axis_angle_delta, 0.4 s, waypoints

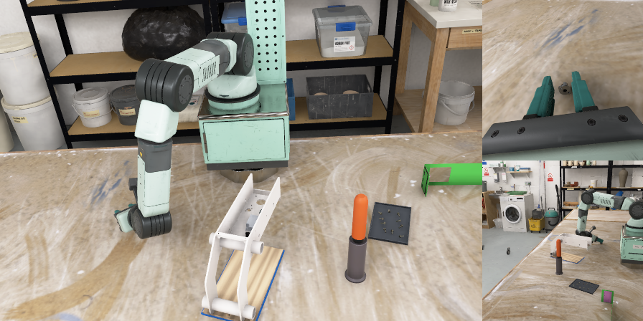R 260 -334 796, -71 -56 -42, -62 78 0, 30. Camera 1247 88 1579, -84 -8 -54, -4 100 -8

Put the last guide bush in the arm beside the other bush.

position: -0.1 -0.1 -2.1; rotation: -0.32 0.66 -0.69 0.1
